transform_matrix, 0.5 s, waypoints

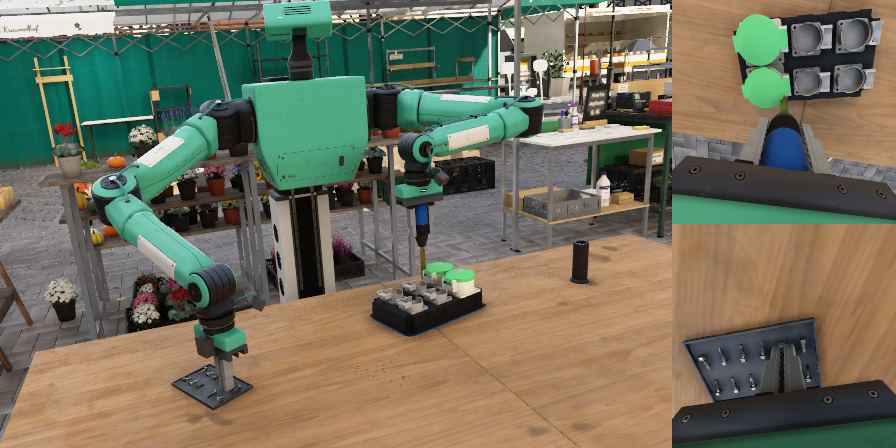R 645 -373 15, 0 0 -100, 88 47 0, 3. L 434 173 190, 2 2 -100, 0 -100 -2, 36. Base. Camera 1671 -445 600, -92 29 -27, 32 94 -7
right matrix: -0.467 0.884 0.003 0.645 0.884 0.467 0.003 -0.373 0.001 0.004 -1.000 0.015; gripper: 0.003
left matrix: 1.000 0.005 0.015 0.434 0.005 -1.000 0.018 0.173 0.016 -0.018 -1.000 0.190; gripper: 0.036
base: 0.000 0.000 0.000

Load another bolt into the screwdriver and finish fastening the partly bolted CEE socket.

right matrix: -0.467 0.884 0.002 0.645 0.884 0.467 0.004 -0.372 0.002 0.003 -1.000 0.014; gripper: 0.000
left matrix: 1.000 0.004 0.011 0.434 0.004 -1.000 0.018 0.173 0.011 -0.018 -1.000 0.185; gripper: 0.000
